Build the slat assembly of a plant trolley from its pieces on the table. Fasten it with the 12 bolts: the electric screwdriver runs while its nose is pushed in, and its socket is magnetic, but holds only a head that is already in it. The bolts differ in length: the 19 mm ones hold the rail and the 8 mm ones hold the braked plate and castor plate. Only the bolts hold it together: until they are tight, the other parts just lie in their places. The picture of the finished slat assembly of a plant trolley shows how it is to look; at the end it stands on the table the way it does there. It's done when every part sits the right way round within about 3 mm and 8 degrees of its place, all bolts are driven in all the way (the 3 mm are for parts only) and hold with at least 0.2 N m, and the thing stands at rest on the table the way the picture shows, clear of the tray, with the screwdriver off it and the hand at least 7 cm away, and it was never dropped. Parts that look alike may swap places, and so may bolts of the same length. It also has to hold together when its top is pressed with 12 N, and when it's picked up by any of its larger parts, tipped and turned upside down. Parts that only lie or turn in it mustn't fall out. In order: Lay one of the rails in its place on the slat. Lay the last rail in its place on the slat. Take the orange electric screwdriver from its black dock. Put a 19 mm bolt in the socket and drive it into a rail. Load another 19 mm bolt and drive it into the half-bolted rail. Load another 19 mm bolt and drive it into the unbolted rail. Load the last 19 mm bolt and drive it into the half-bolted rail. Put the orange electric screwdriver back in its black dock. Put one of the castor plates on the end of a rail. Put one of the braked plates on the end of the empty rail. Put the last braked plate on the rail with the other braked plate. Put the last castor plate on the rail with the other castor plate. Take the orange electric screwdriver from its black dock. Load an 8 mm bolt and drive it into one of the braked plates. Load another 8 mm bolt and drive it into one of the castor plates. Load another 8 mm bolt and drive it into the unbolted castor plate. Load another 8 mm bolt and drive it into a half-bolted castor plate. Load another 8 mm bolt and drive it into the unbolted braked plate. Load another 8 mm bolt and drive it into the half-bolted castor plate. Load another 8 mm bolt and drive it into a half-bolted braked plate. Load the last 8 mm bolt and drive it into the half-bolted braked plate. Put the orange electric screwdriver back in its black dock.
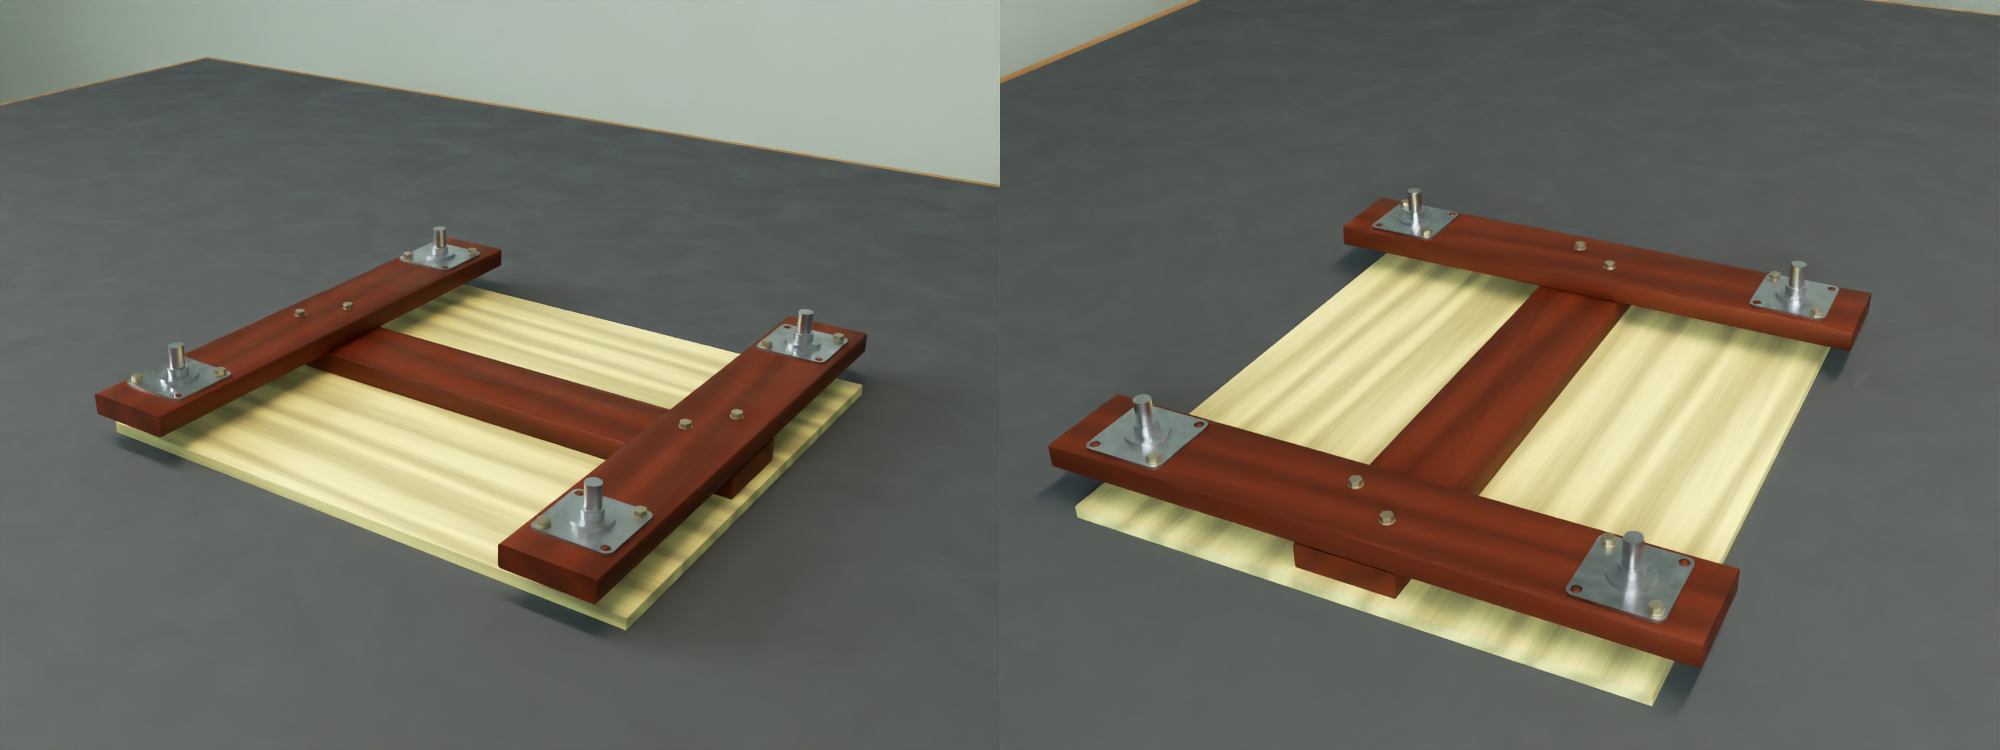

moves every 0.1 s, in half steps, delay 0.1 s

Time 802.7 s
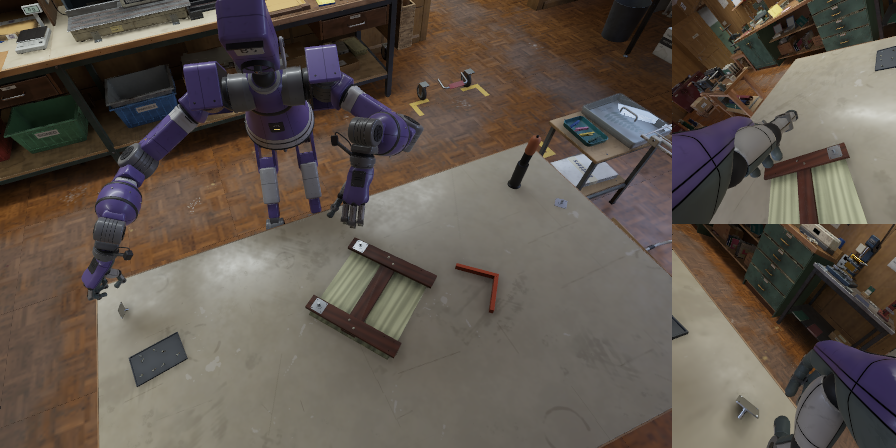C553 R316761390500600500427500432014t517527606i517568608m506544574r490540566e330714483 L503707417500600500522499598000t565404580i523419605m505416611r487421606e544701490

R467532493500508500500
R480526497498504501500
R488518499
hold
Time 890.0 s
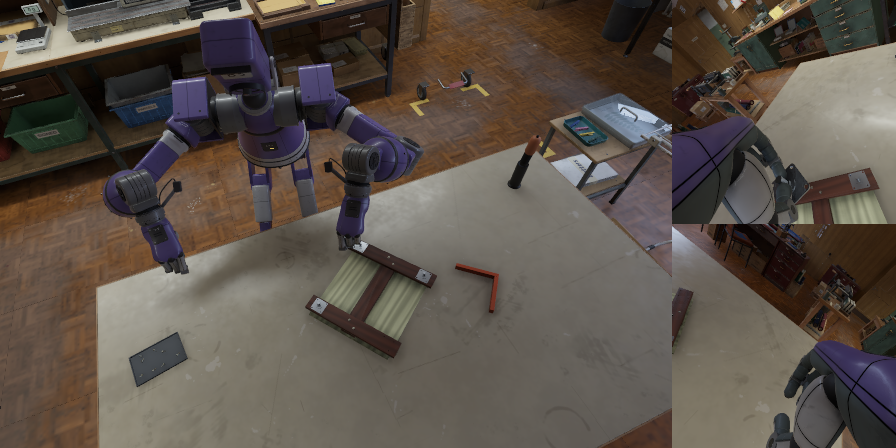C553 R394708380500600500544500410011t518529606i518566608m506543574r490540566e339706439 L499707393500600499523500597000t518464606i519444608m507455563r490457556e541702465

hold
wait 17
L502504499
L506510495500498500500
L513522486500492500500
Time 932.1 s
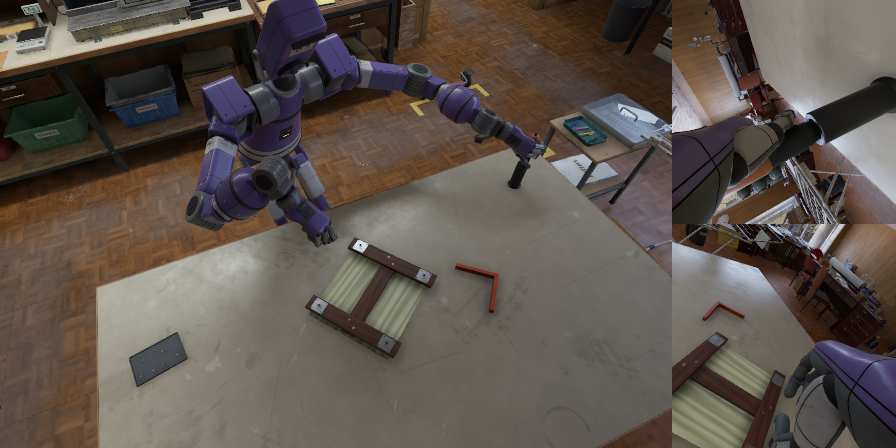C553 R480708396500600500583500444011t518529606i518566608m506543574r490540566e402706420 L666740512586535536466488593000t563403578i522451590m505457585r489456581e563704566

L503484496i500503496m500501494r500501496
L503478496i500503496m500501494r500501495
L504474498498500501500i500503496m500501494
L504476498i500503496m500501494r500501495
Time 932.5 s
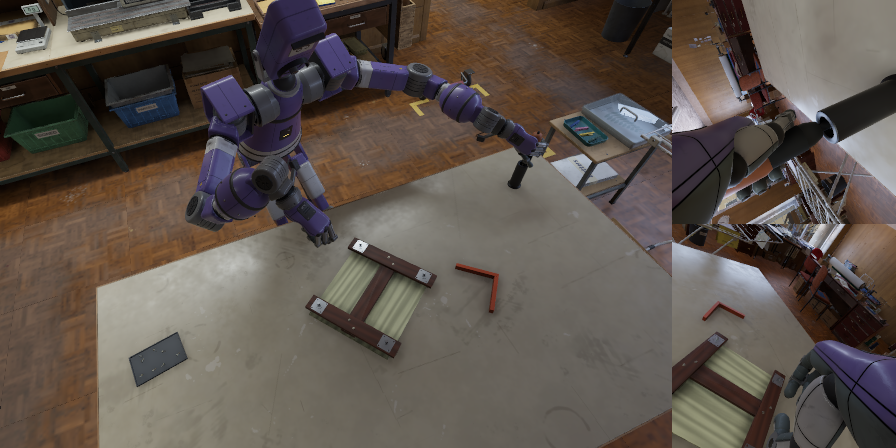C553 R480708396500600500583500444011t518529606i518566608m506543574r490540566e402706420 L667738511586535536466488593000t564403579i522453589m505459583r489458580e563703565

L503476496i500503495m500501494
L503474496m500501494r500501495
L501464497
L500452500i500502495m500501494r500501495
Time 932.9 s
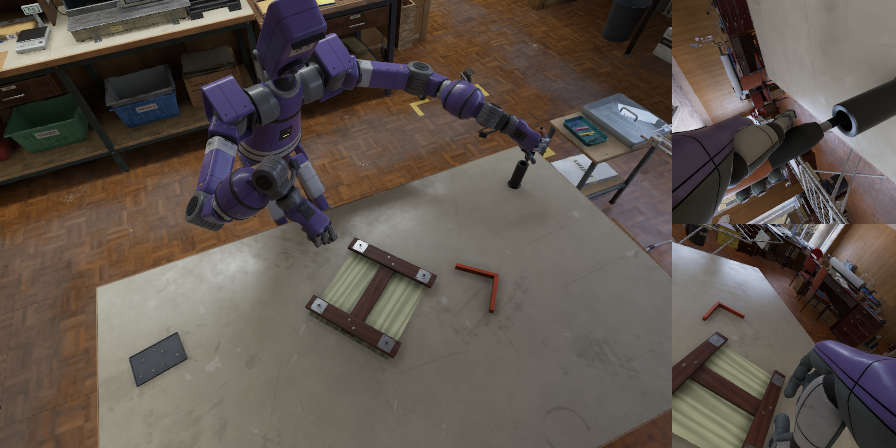C553 R480708396500600500583500444011t518529606i518566608m506543574r490540566e402706420 L668732510586535536466488593000t564404579i521456587m505461582r489460579e564701564

L499442498i500502495
L501436497m500501494r500500495
L501432497i500502495m500501494r500500495
L497432499i500502495
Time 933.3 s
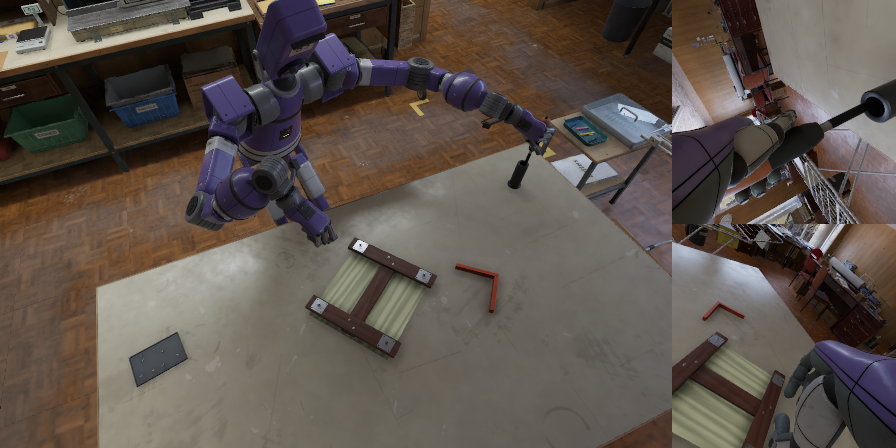C553 R480708396500600500583500444011t518529606i518566608m506543574r490540566e402706420 L668721510586535536466488593000t564404579i521457586m506462581r489461577e565697565

L487434493500502500500m500500494r499500495
L471446484498506501500i500502495m500500494r499500495e499476516
L447464464498512501500
L427484451500518500500i500502495m499500494r500500495
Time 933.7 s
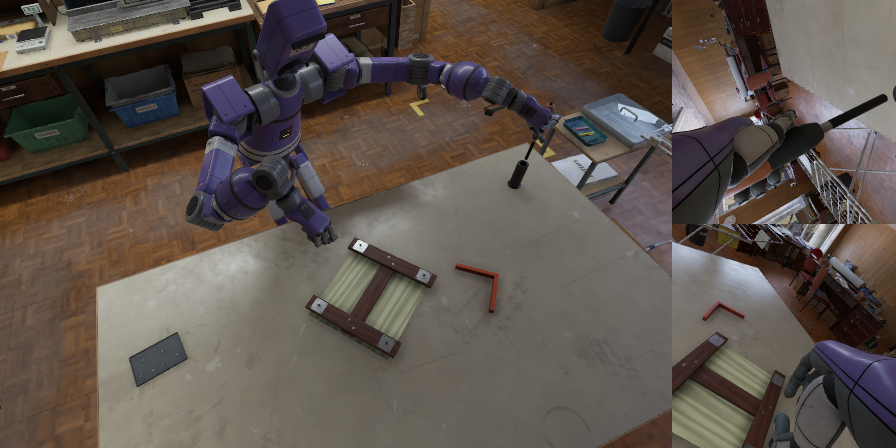C553 R480708396500600500583500444011t518529606i518566608m506543574r490540566e402705420 L665707508587535534468488594000t564404579i521458585m506464580r489463576e565693567

L416494440500520500500m499500494r500500495
L414496439498520501500i500502495
L409498439499522503500m500500493r500500494
L408498442501522502500i500502495
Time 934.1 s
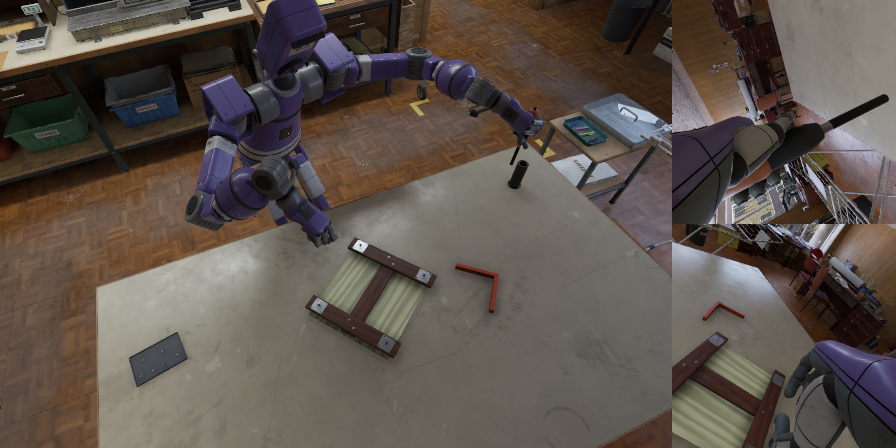C553 R480708396500600500583500444011t518529606i518566608m506543574r490540566e402705421 L649705496591535521482489598000t564404579i521459584m505464579r489464576e564692572

L408498440501522502500
L407498438499522503500i500502495m500500493
L409498439498522501500r500500494e503498492
L411498438498522501500
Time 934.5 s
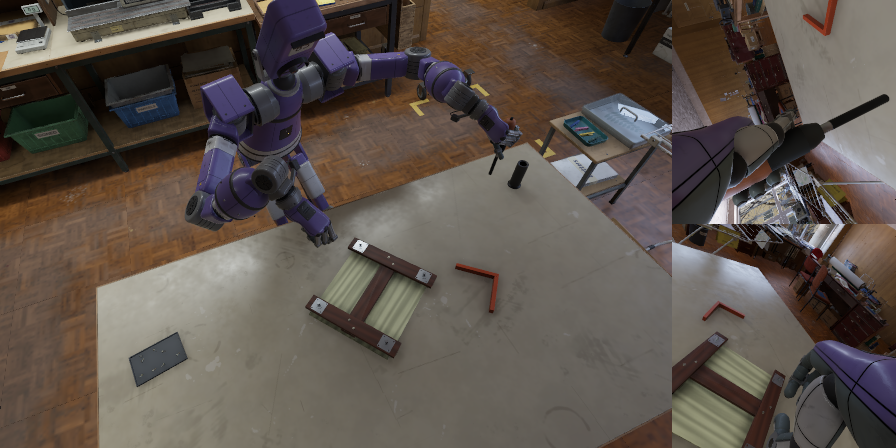C553 R480708396500600500583500444011t518529606i518566608m506543574r490540566e402705421 L629705483593535506498488599000t564404579i521461583m506465578r489465575e563693573

L411498438499522503500i500502495m499500493
L411500438501520502500r499499494
L411498438500520500500
L411496438500522500500i500502495m500500493r499499494
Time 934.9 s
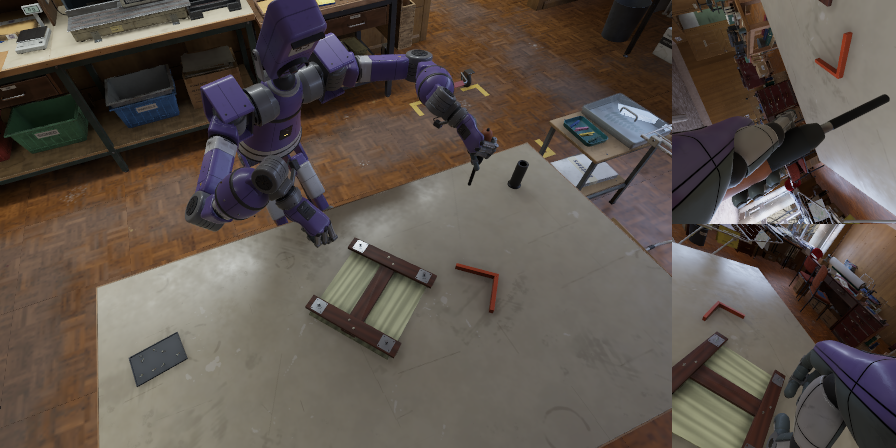C553 R480708396500600500583500444011t518529606i518566608m506543574r490540566e402705420 L610705469593535491513488598000t564404579i521462582m505467576r489466573e564694569

L415494441499522503500e507502462
L417492442499522503500r500499494
L414492439501522502500i500502495m499499493r500499494
L412494440500522500500
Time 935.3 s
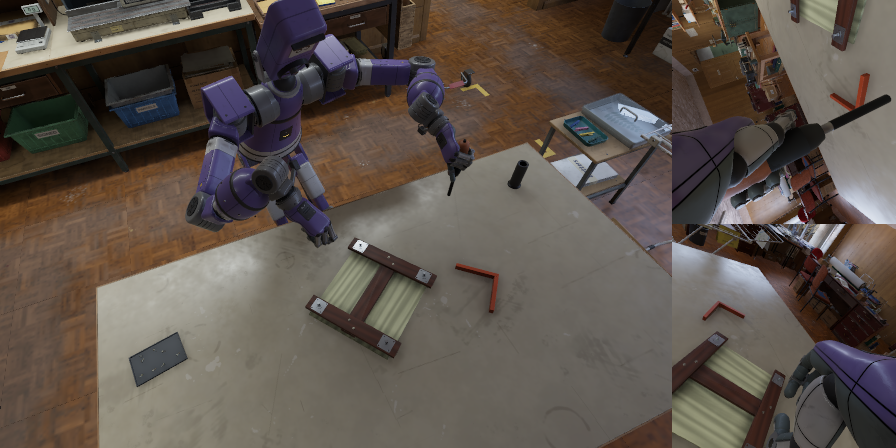C553 R480708396499600500583501444011t518529606i518566608m506543574r490540566e402706420 L591704456591535476529489595000t565404579i521463581m506467575r489467573e565695561

L416498443500522500500m499499493
L422500446501520502500i500501495r499499494
L429498451501518502500m500499493
L438498456501516502500i500501495e496500457
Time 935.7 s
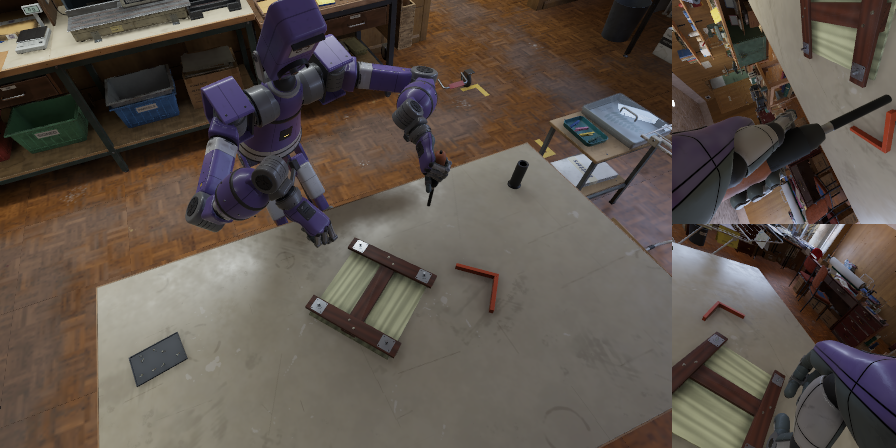C553 R480708396500600500583500444011t518529606i518566608m506543574r490540566e402706420 L573703443586535463544488589000t565404579i521464581m505468575r489467572e565698549

L452496464498514501500r500499494
L461496473498510501500i500501495
L476500485501506502500m499499493
L486498491501504502500i500501495r499499494
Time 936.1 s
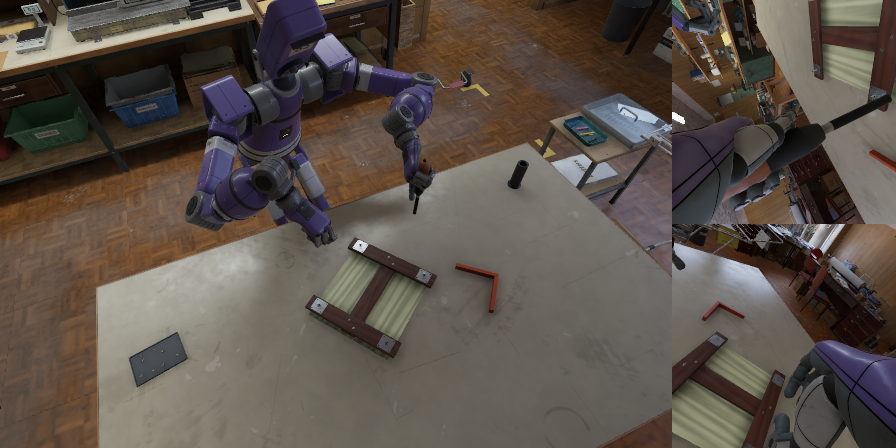C553 R480708396500600500583500444011t518529606i518566608m506543574r490540566e402706420 L561703434582535454552488585000t565404579i522464580m506468574r489468571e564698541

L494498497
Li500501495
Lr500499494
Li500501495m500499493
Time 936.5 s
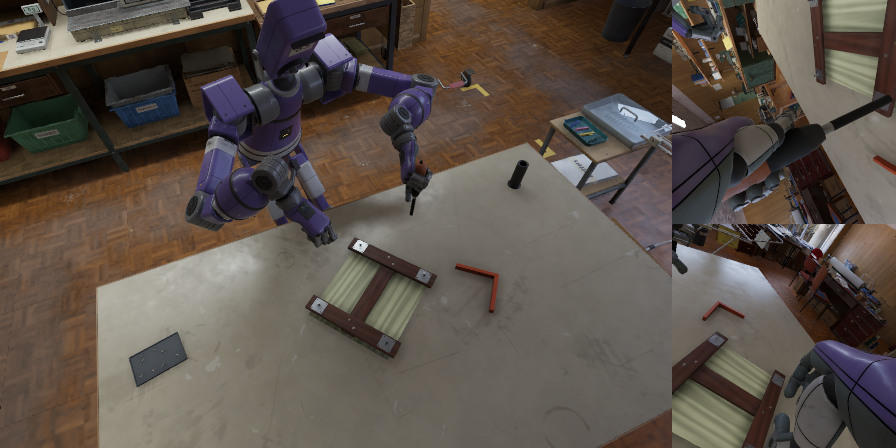C553 R480708396500600500583500444011t518529606i518566608m506543574r490540566e402706420 L560703433581535453554488584000t565404579i522464580m506469574r489468571e564698540

L500500500
Li500501495r499499494
Lm499499493
Li500501495r499498494
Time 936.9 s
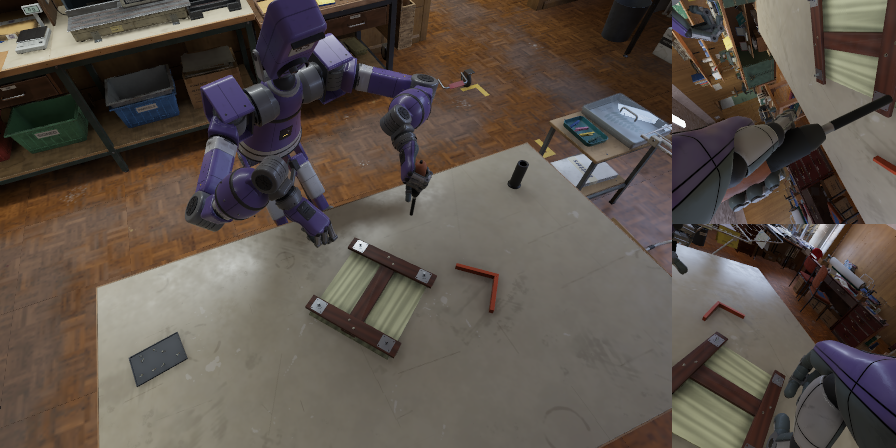C553 R480708396500600500583500444011t518529606i518566608m506543574r490540566e402706420 L560703433581535453554488584000t565404579i522465579m506469573r489469570e564698540

Lm499499493
Li500501495r500498494
hold
Li500501495m499499493
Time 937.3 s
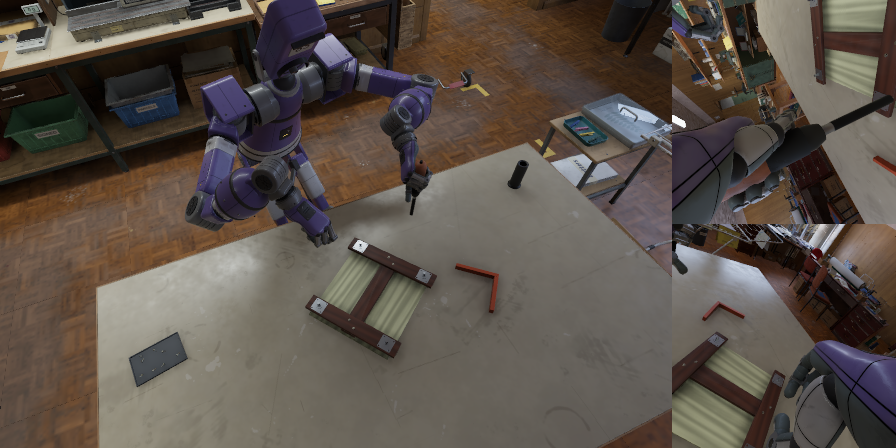C553 R480708396500600500583500444011t518529606i518566608m506543574r490540566e402706420 L560703433581535453554488584000t565404579i522465579m506470572r489469570e564698540

Lr499498494
hold
Li500501495m499499493
hold
Lr500498494
Li500501494
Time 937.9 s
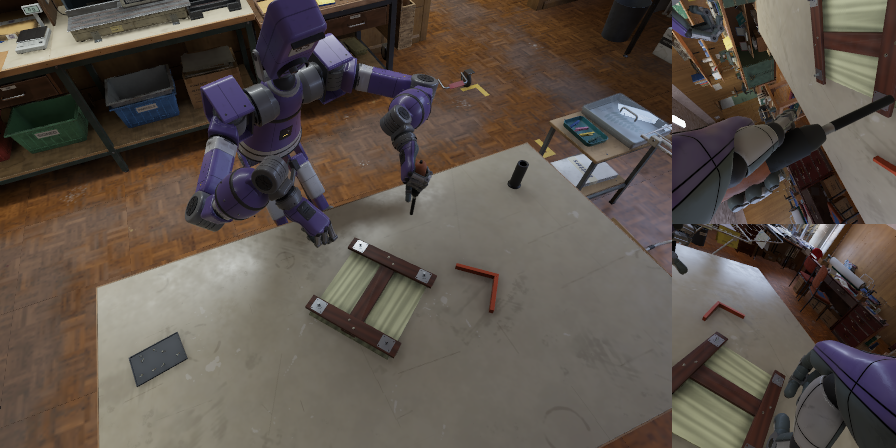C553 R480708396500600500583500444011t518529606i518566608m506543574r490540566e402706420 L560703433581535453554489584000t565404579i522466578m506470572r489470569e564698540

Lm499498493
Lr499498494
hold
hold
Lr499498494
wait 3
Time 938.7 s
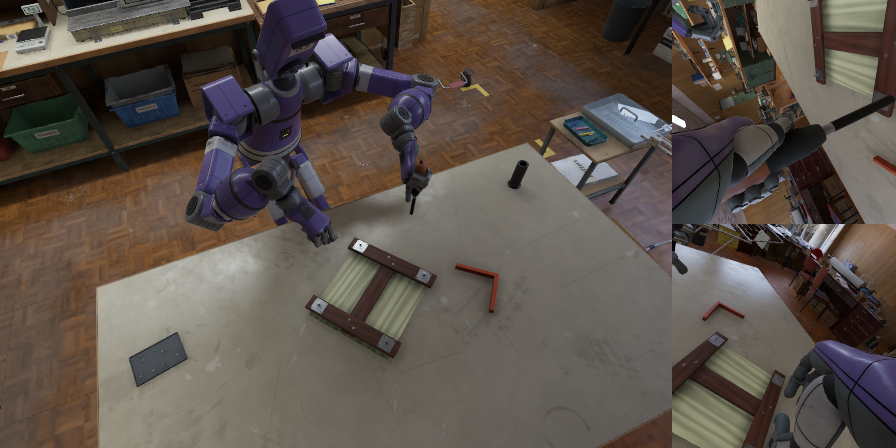C553 R480708396500600500583500444011t518529606i518566608m506543574r490540566e402706420 L560703433581535453554489584000t565404579i522466578m506471572r489470569e564698540

Lm500498493
hold
hold
Lr500498494
hold
hold
Lm499498493
Lr499498493
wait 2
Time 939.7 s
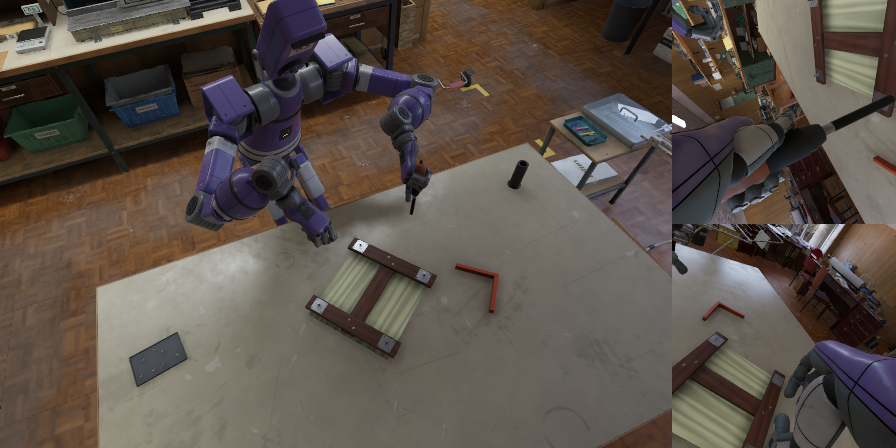C553 R480708396500600500583500444011t518529606i518566608m506543574r490540566e402706420 L560703433581535453554489584000t565404579i522467577m506471571r490470568e564698540

Lm499498493
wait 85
R500502500
R500508500
R501520502
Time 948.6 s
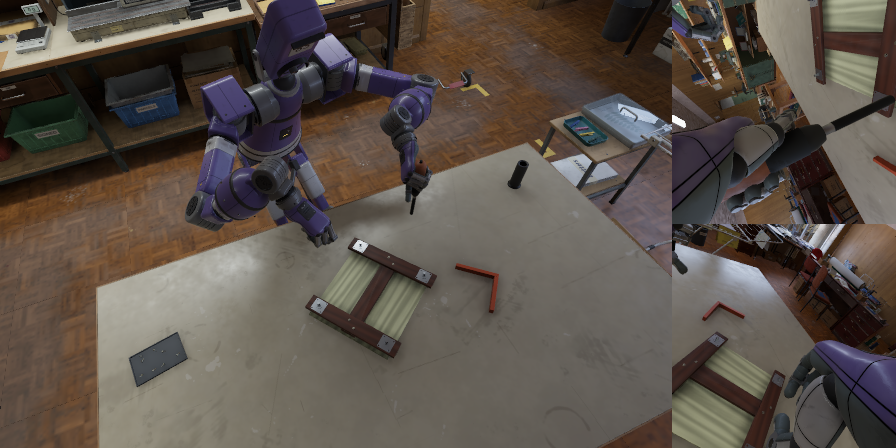C553 R480708396500600500583500444011t518529606i518566608m506543574r490540566e402706420 L560703433581535453554489584000t565404579i522467577m506471571r489471568e564698540

R501540502
R500556500
R500570500
R500576500
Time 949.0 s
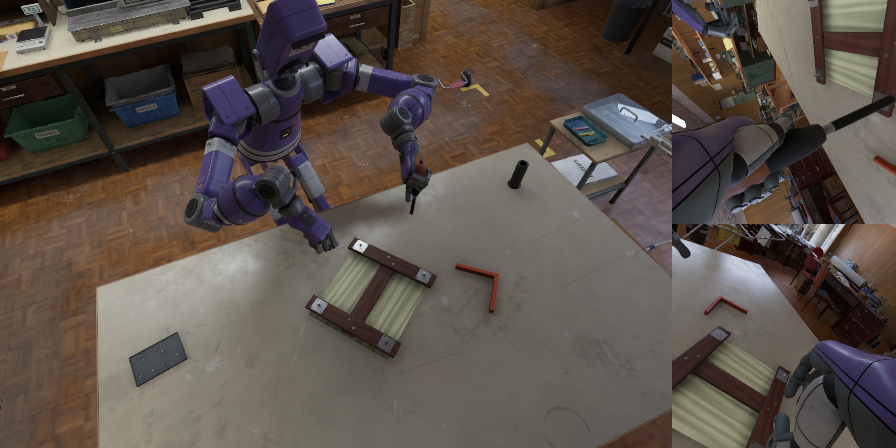C553 R480717396500600500583500444011t518529606i518566608m506543574r490540566e399710422 L560703433581535453554489584000t565404579i522467577m506471571r489471568e564698540

R499574503
R499564503
R500556504500498500500
R501540502
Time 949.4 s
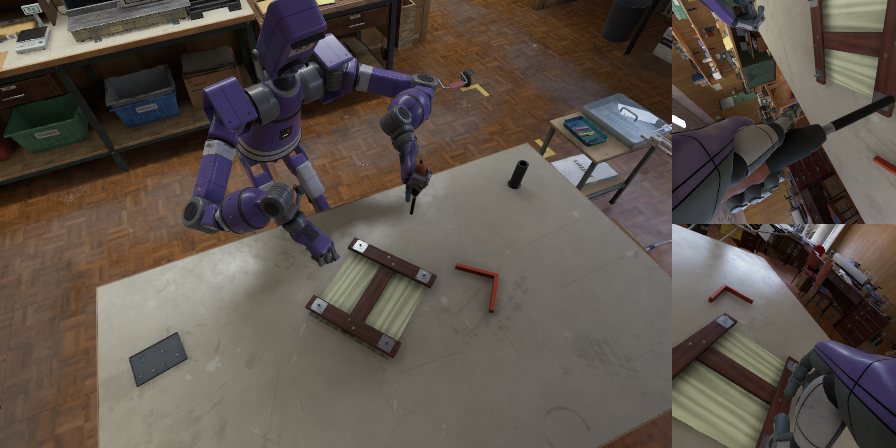C553 R480731397500600500583501444011t518529606i518566608m506543574r490540566e395717426 L560703433581535453554489584000t565404579i522467577m506471571r489471568e564698540

R501526502
R500516500
hold
R498502501
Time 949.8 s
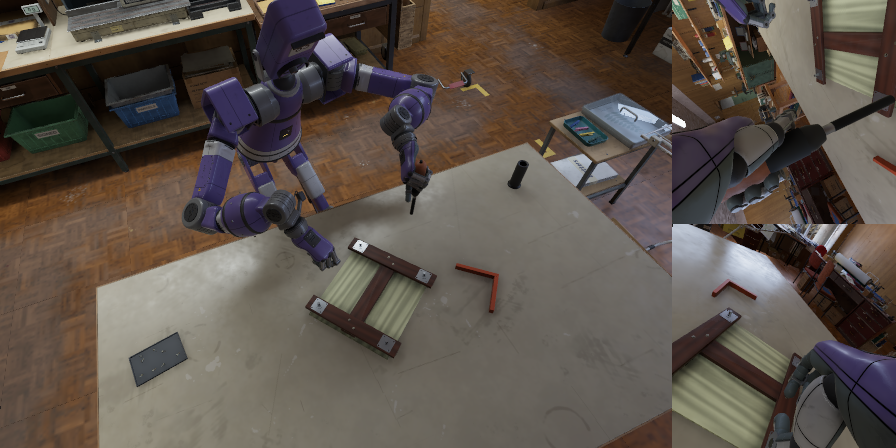C553 R480738397500600500584500445011t518529606i518566608m506543574r490540566e393719427 L560703433581535453554489584000t565404579i522467577m506471571r489471568e564698540

hold
hold
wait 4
B499498498
B498493496
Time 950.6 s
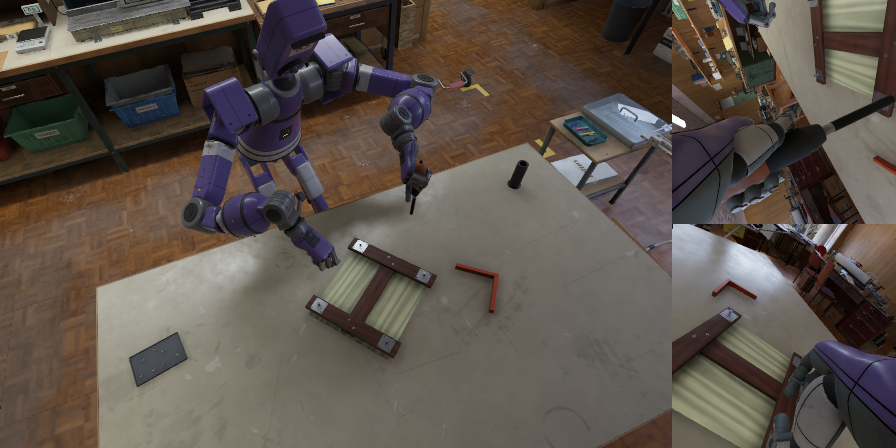C553 R480738397500600500584500445011t518529606i518566608m506543574r490540566e393719427 L560703433581535453554489584000t565404579i522467577m506471571r489471568e564698540

B496488493
B494483490
B493479486
B492475484
